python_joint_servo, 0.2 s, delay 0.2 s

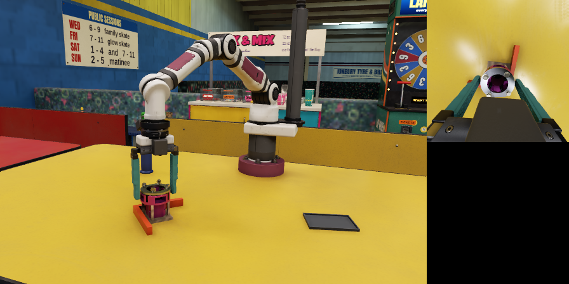R joints 19 57 63 -19 70 -86, 499 -168 67, 1 0 -100, 75 -67 1, 80. Camera 1145 196 340, -93 -31 -20, -32 95 2
arm.servo_j([0.323, 1.002, 1.101, -0.337, 1.215, -1.498])
arm.gripper.move(0.080)

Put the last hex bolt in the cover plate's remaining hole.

arm.servo_j([0.322, 1.004, 1.098, -0.344, 1.220, -0.743])
